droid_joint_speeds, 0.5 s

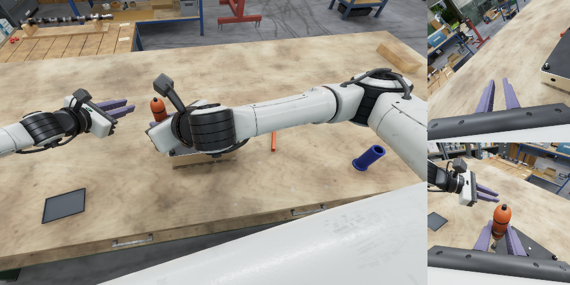R joints 68 28 -86 123 -158 76 72, 497 19 977, 71 34 -62, 43 -90 1, 32. L joints 76 43 -104 85 -145 12 -151, 670 127 905, 70 -50 -51, -70 -64 -32, 22. Torso joints 397. Base. Head -16 55. Camera 139 -20 1355, 56 -16 -81, -28 -96 0

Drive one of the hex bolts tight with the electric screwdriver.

[-0.01, 0.00, 0.00, -0.01, -0.01, -0.01, 0.00, 1.00, 0.00, 0.00, 0.00, 0.00, 0.00, 0.00, 0.00, 0.83, 0.000, 0.000, 0.000, 0.000, 0.00, 0.00]
